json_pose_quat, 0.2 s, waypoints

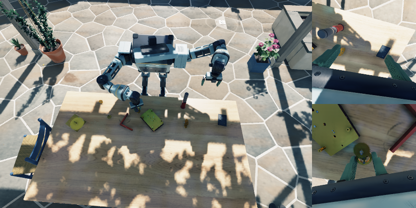R 508 -112 865, -1 1 -100, 42 -91 -1, 37. L 383 475 1117, 0 0 -100, 0 100 0, 110. Base. Camera 1211 91 2187, -50 -3 -86, -6 100 0
{"right": {"position": [0.508, -0.112, 0.865], "rotation": [0.004, -0.977, -0.215, 0.003], "gripper": 0.037}, "left": {"position": [0.383, 0.475, 1.117], "rotation": [0.001, -0.002, -1.000, -0.002], "gripper": 0.110}, "base": [0.000, 0.000, 0.000]}

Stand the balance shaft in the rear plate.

{"right": {"position": [0.516, -0.065, 0.866], "rotation": [0.001, -0.965, -0.262, 0.000], "gripper": 0.027}, "left": {"position": [0.383, 0.476, 1.117], "rotation": [0.000, -0.002, -1.000, -0.001]}}
